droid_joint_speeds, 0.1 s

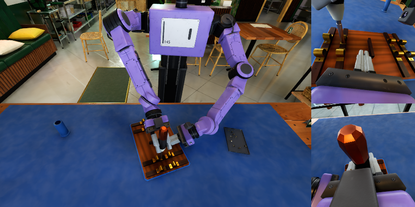R joints 106 7 30 82 -13 32 -41, 689 -42 125, 79 36 -49, 42 -91 1, 36. L joints 55 22 96 58 130 37 -100, 597 -24 21, 23 -86 -46, -97 -26 0, 3. Torso joints 764. Base. Camera 989 -58 634, -74 -5 -68, -9 100 2

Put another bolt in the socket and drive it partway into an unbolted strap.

[0.04, 0.00, -0.01, 0.04, 0.02, 0.00, 0.00, 0.72, -0.01, 0.01, 0.00, 0.02, 0.00, -0.01, 0.00, 0.93, 0.000, 0.000, 0.000, 0.00]
